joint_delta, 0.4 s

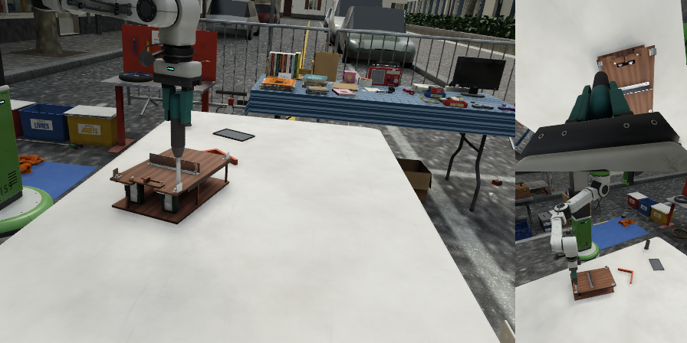R joints 76 78 -87 58 -101 86 89, 772 -424 1023, 0 0 -100, -95 30 0, 32. Torso joints 546. Base. Camera 1051 -1331 1266, -9 93 -36, 99 13 7

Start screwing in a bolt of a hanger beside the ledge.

R502506486498516492195468
